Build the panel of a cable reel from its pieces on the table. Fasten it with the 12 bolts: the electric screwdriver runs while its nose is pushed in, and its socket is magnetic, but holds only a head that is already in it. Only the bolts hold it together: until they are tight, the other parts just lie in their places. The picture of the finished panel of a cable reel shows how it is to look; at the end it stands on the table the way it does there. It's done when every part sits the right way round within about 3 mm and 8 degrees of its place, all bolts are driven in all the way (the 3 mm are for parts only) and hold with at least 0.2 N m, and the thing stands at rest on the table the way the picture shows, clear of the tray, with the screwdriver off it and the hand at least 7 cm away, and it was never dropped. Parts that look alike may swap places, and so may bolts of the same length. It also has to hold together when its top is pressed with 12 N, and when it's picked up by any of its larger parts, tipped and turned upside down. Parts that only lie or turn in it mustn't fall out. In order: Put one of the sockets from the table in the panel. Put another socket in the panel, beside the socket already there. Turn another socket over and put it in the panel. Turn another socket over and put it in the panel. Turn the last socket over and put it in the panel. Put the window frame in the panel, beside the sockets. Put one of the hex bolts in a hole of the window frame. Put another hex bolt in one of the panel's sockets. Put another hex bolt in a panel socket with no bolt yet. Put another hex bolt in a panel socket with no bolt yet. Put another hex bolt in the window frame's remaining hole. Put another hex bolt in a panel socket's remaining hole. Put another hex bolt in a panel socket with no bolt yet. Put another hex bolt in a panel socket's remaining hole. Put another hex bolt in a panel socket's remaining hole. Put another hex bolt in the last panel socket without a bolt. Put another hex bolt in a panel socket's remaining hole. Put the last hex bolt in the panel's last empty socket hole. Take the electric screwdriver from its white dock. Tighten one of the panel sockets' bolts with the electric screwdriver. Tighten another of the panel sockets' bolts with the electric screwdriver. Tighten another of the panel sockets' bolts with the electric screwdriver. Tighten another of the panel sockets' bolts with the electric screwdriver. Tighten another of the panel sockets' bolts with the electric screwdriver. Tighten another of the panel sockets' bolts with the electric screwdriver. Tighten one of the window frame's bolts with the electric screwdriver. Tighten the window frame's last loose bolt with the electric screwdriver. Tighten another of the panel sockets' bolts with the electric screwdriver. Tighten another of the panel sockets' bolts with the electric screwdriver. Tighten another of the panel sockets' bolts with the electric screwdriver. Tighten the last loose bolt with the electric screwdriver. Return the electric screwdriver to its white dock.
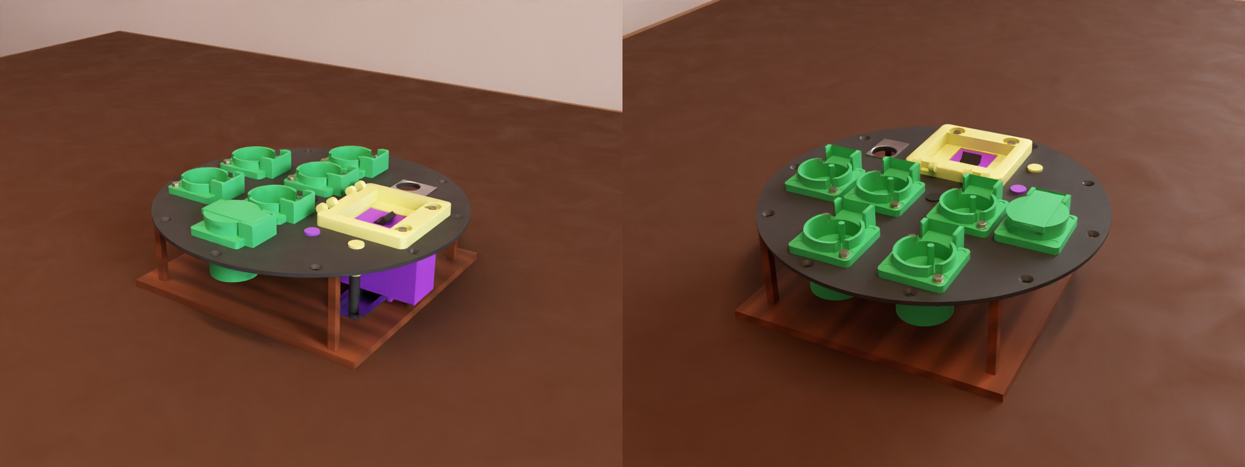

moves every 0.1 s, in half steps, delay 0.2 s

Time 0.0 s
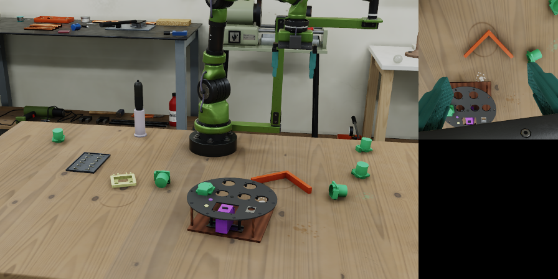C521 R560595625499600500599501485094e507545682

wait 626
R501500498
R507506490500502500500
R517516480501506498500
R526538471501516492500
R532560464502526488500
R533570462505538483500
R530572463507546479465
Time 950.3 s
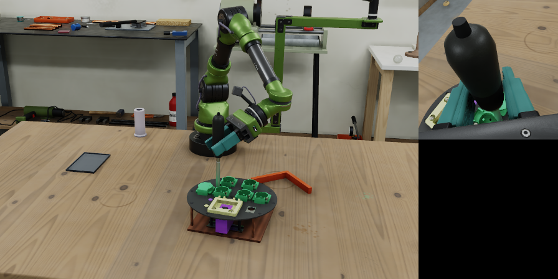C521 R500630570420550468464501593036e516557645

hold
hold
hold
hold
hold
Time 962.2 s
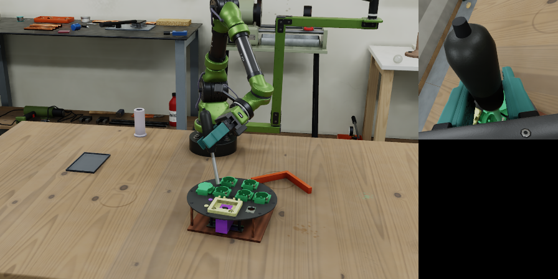C521 R495631579429549450469542585036e510549660

R521486467520500515500
R525488462524500516500
R526490458526500519500
R528492457527500519500
R528494457527500519500
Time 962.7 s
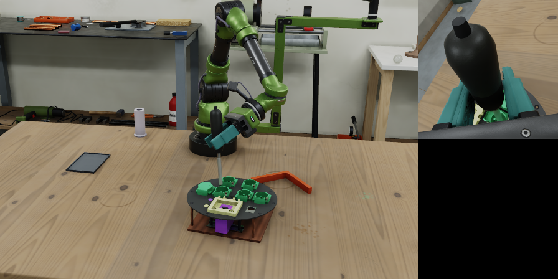C521 R501627571422549460465520592036e514554651

R528496457526498519500
R525498460524498518500
R522502465522500515500
R518504468519500512500
R514506475513500511500
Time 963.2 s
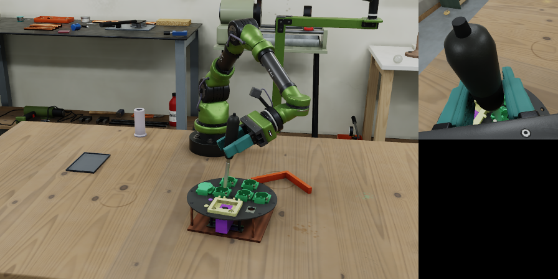C521 R508626560414543472465491593036e523565638

R509508484508500507500
R504508493505500504500
R501506496
R501506498
R500506500
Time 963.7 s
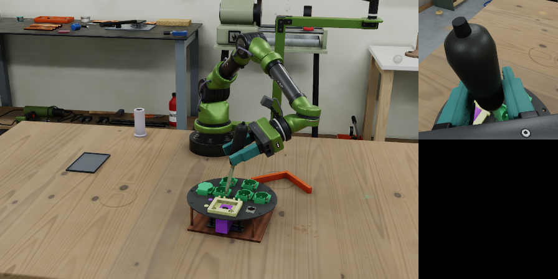C521 R511628555411539477467479592036e529573632

R497504501
R497502501
R496500505498500499500
R496500507497500497500
R493498508495500494500
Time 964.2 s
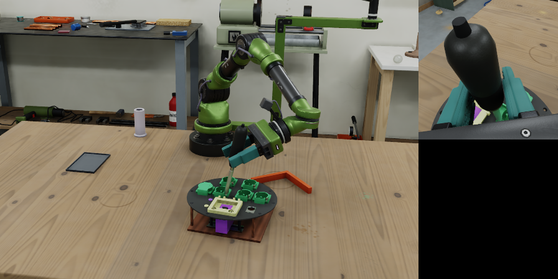C521 R510630555411539476466479592036e529574631

R493498508494500492500
R491500508494500492500
R491500508492500491500
R491500510489502488500
R488500511489500488500
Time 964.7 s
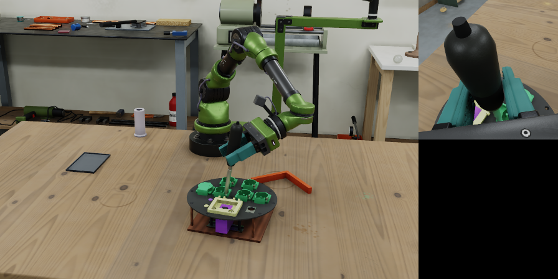C521 R508629557414544473465487593036e526570634

R488500511491500489500
R491500510490500491500
R494500506494502494500
hold
hold
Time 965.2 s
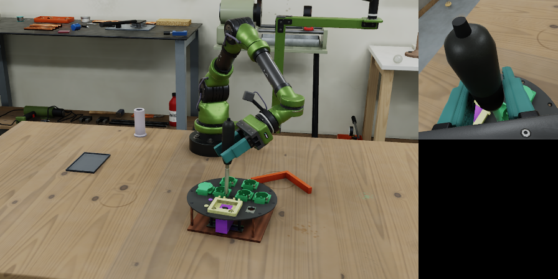C521 R506630560419550469464500593036e521564638

hold
hold
hold
hold
hold
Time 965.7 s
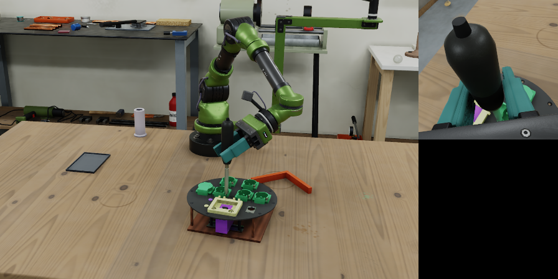C521 R505630560419550469465501594036e520564638

hold
hold
hold
hold
hold
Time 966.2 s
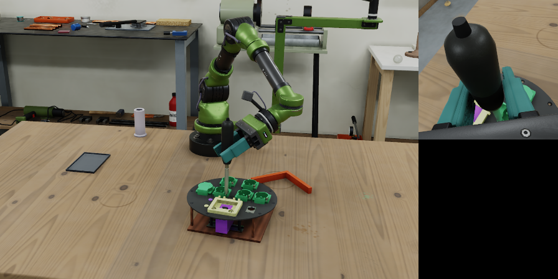C521 R505630560419550469465501594036e520564638

hold
hold
hold
hold
hold
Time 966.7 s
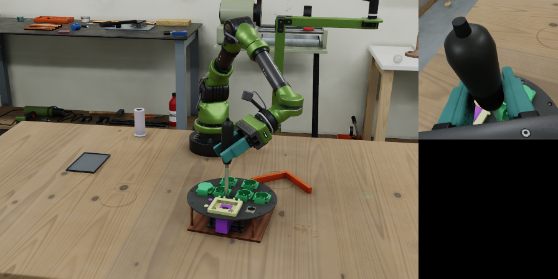C521 R505630560419550469465501594036e520564638

hold
hold
hold
hold
hold
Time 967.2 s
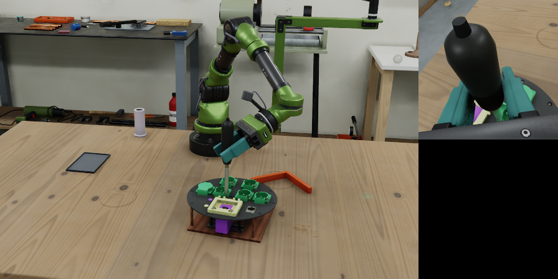C521 R505630560419550469465501594036e520564638

R500500500500498500500
R500502500
R499506502
R499510502
R500512500
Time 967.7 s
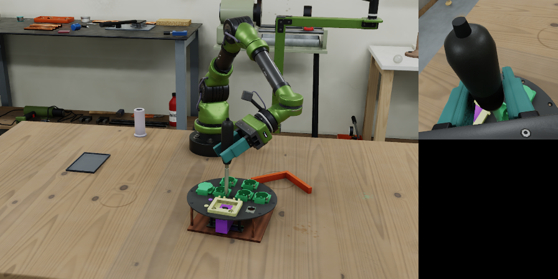C521 R505630560419550468464501593036e520564638

hold
R500510500
hold
hold
R500510500
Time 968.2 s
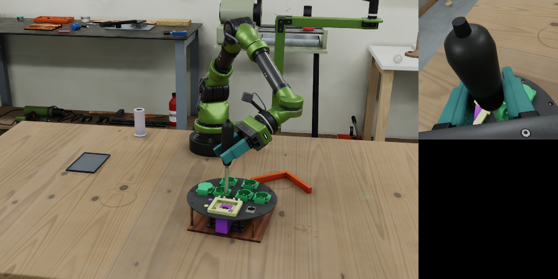C521 R505631559419550469464501593036e520564638

hold
R499512502
hold
hold
hold
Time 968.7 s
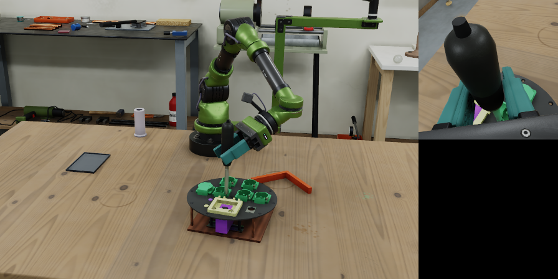C521 R505631560419550468464501593036e520564638

hold
hold
hold
hold
R498510499
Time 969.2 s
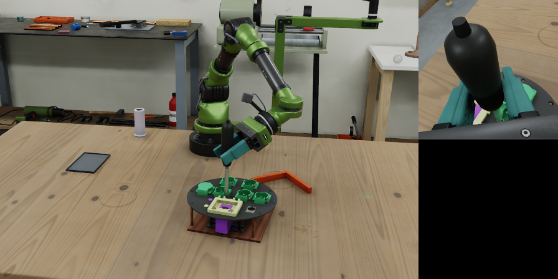C521 R505631560419550468464501593036e520564638

hold
hold
R499510502
hold
hold
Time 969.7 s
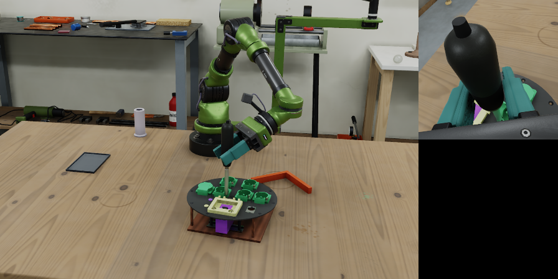C521 R505631559419550468464501593036e520564638

R500510500
hold
hold
hold
hold
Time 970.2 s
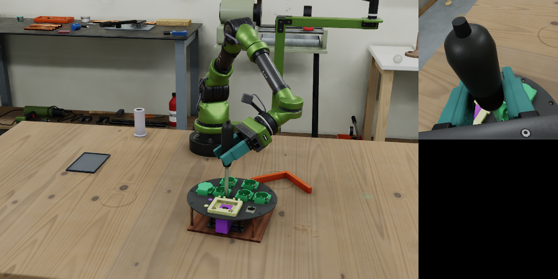C521 R505632559419550468464501593036e520564638

hold
hold
hold
hold
hold
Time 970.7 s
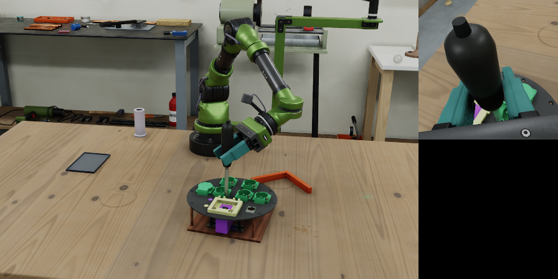C521 R505632559419550468464501593036e520564638

hold
hold
R497508501
hold
hold
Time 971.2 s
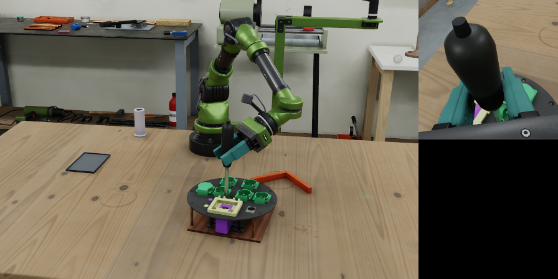C521 R505632559419550468463501593036e520564638

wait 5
R500508500
R501504498501500503500
R506500495506500506500
R512500489512500514500
R520502483519500521500
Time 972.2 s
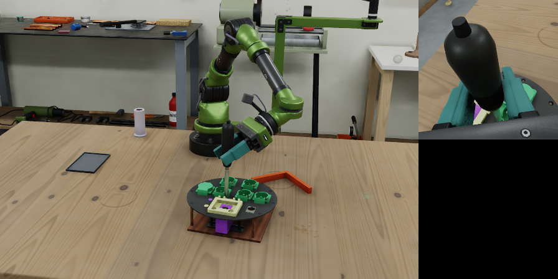C521 R506631559419549469464499593036e521564637

R521504481520500523500
R521506481521500521500
R519506481521500521500
R518508483519500521500
R517506486517500518500
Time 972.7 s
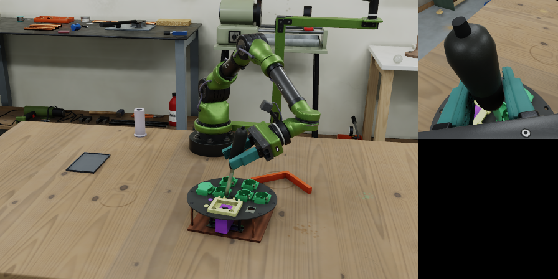C521 R511631555410538477467477592036e530574631

R514506490514498515500
R509504492510498509500
R503500497505500504500
R501496498
R500494500
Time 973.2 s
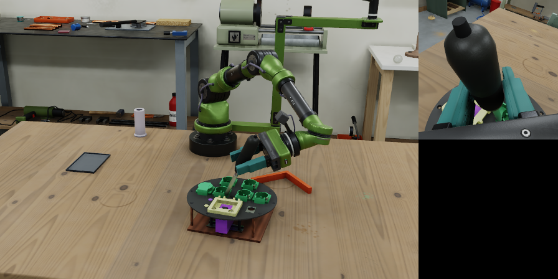C521 R514632551406529481470462588036e537585627

hold
hold
hold
hold
hold
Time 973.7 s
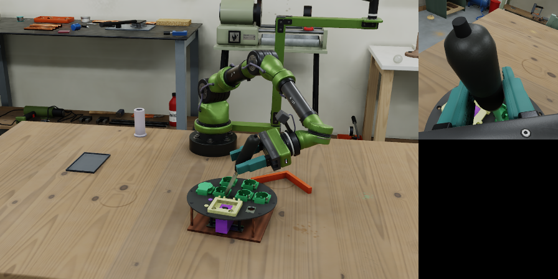C521 R514632551406528481471462588036e537585627

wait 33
R500496500
R501490498
R489484482497496495500e480488496
R474480462493490487500
R465478451492486485500
R465484451491484482500
R468490454490486484500
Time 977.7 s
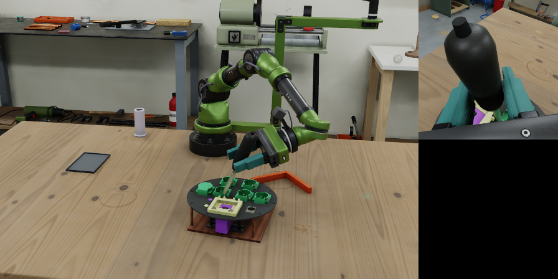C521 R512629547408532477466465587036e533583627

R473496458493488487500
R479504466495490490500
R484510476496494492500
R492512487
R497510495
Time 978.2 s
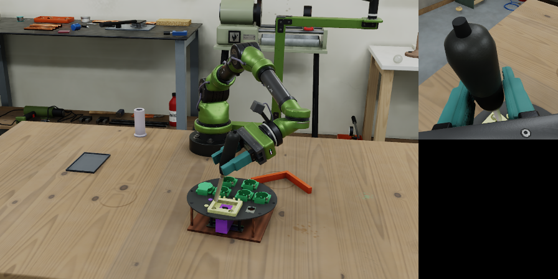C521 R504627536416541464452476584036e524579625

R500506500
R499504502
R499504502
R497502503
R496500505499498497500
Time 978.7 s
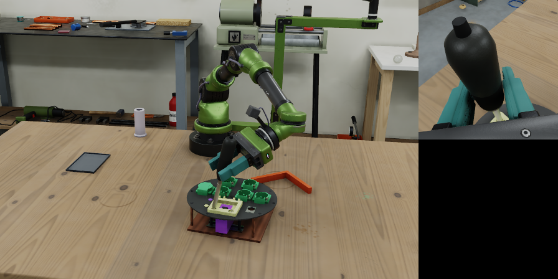C521 R502630534417542463451477584036e523580624

R493500508497500495500
R491498508495500494500
R491498508494500492500
R491500508492502491500
R491500508492502491500
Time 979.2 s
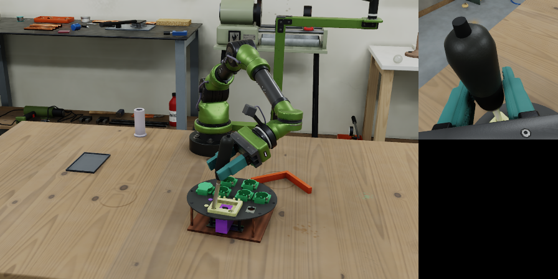C521 R501630535419544461449482584036e521577626

R491500510491500489500
R490502512487500488500
R490504512489500488500
R493504510493500489500
R496504507496500492500
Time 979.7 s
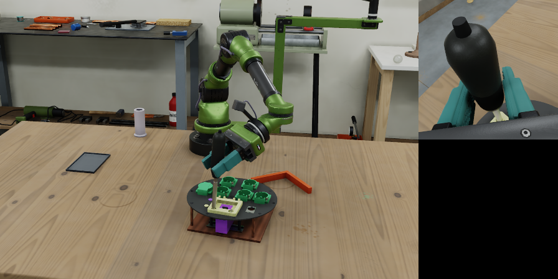C521 R499629538424548457449495586036e517571629

R499504504
hold
hold
hold
hold
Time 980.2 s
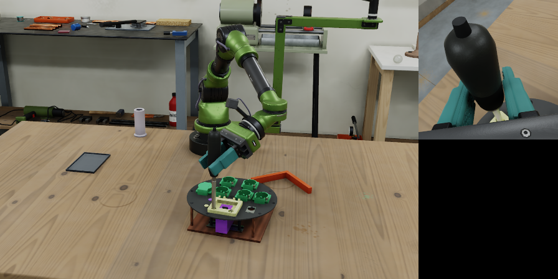C521 R497630539426550455448501586036e515569631

hold
hold
hold
hold
hold
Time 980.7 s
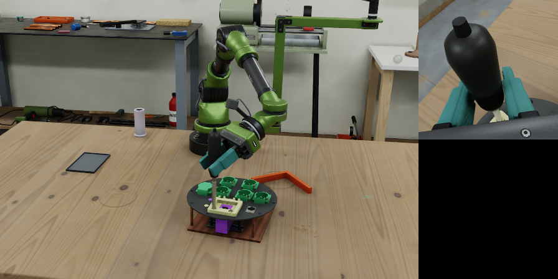C521 R497630539426550455448501586036e515569631

hold
hold
hold
hold
hold
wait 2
